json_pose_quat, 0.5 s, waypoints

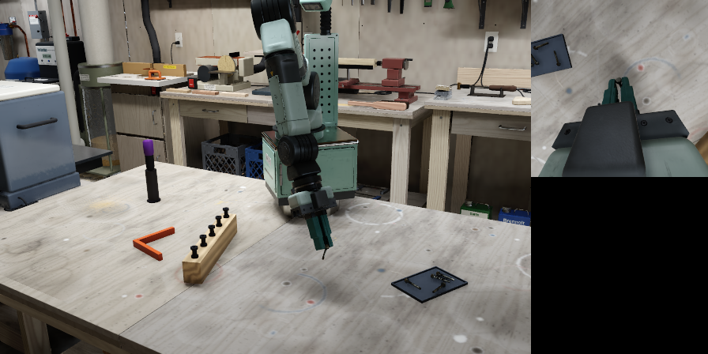R 505 -114 114, 45 13 -88, 28 -96 0, 11. Camera 1540 -449 627, -93 19 -31, 21 98 -3
{"arm": {"position": [0.505, -0.114, 0.114], "rotation": [0.034, -0.960, -0.139, -0.241], "gripper": 0.011}}

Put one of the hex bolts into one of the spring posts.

{"arm": {"position": [0.464, -0.228, 0.131], "rotation": [-0.047, -0.924, 0.111, -0.364], "gripper": 0.000}}
